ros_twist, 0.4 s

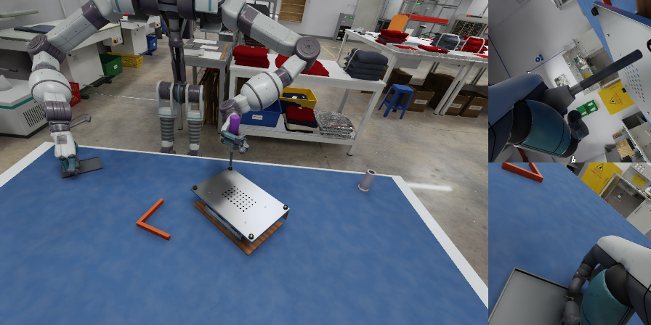R 583 -282 766, 6 2 -100, 91 41 6, 3, tips 24 41 133, 27 75 135, 9 54 92. L 607 431 1004, 65 76 -2, -76 65 -8, 0, tips 48 -74 129, 29 -47 85, 8 -47 83. Base. Camera 1327 406 1461, -80 2 -60, -5 99 10

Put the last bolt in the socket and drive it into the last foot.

right_twist: {linear: {x: -0.014, y: -0.008, z: 0.002}, angular: {x: 0.00, y: 0.00, z: 0.00}}
right_gripper: {position: 0.003}
right_thumb: {thumb_x: 0.000, thumb_y: 0.000, thumb_z: 0.000}
right_index: {index_x: 0.000, index_y: 0.000, index_z: 0.003}
right_middle: {middle_x: 0.000, middle_y: 0.000, middle_z: 0.000}
left_twist: {linear: {x: 0.000, y: 0.000, z: 0.000}, angular: {x: 0.00, y: 0.00, z: 0.00}}
left_gripper: {position: 0.000}
left_thumb: {thumb_x: 0.000, thumb_y: 0.000, thumb_z: 0.000}
left_index: {index_x: 0.000, index_y: 0.000, index_z: 0.000}
left_middle: {middle_x: 0.000, middle_y: 0.000, middle_z: 0.000}
cmd_vel: {linear: {x: 0.000, y: 0.000}, angular: {z: 0.000}}
